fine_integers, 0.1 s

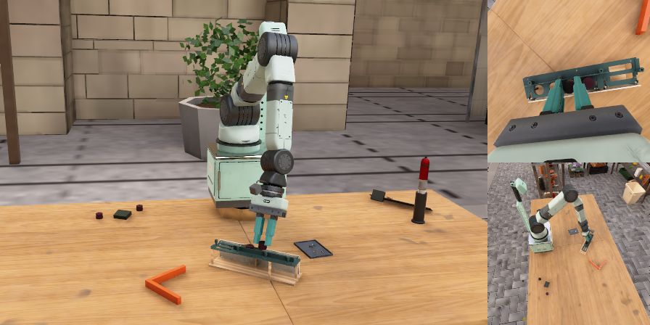R 486 -53 98, 33 -23 -92, -58 -81 0, 22. Camera 1820 -398 693, -94 20 -26, 20 98 3
48625,-5274,9777,28196,-9104,5880,2236

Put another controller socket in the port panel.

48719,-5349,8791,28211,-9108,5904,1753
